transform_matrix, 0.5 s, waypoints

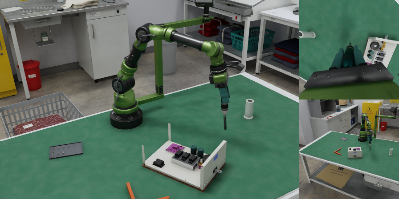R 431 281 245, 16 20 -97, 74 -68 -2, 31. Camera 1417 -569 905, -79 40 -46, 47 88 -4
matrix: 0.658 0.735 0.163 0.431 0.707 -0.677 0.204 0.281 0.260 -0.019 -0.965 0.245; gripper: 0.031

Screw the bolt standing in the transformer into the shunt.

matrix: 0.770 0.618 0.158 0.495 0.604 -0.786 0.132 0.173 0.206 -0.006 -0.979 0.237; gripper: 0.000
